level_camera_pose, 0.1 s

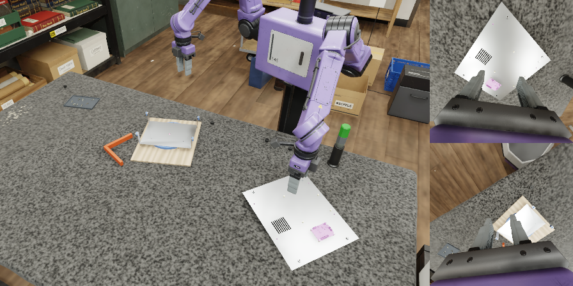R -123 688 1287, -1 100 0, 73 1 -69, 38. L 267 746 696, 2 100 5, 56 -6 83, 70. Base. Camera 919, 1 65 76, 100 -1 0
R469672572499600500573501431038 L567686424502600505556494583070 B500500500

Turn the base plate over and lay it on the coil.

L574691416501600507523493597070
